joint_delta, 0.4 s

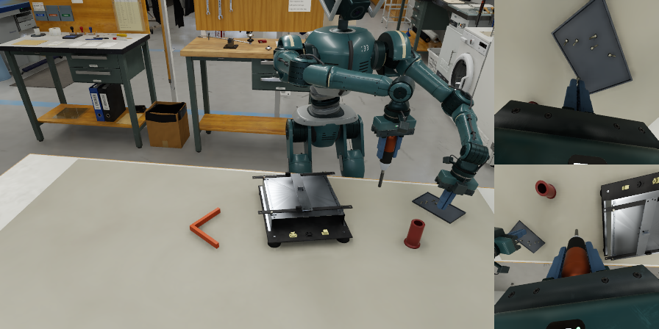R joints 99 5 -97 61 -78 89 55, 543 -2 262, -1 0 -100, 0 -100 0, 34. L joints 59 33 -66 62 77 -79 7, 560 230 48, -1 -22 -98, 28 94 -21, 3. Torso joints 411. Base. Camera 1438 -528 822, -84 9 -53, 11 99 -2

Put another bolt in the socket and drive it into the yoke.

R493487497475495495489466 L445478600489609529746497 B500500500
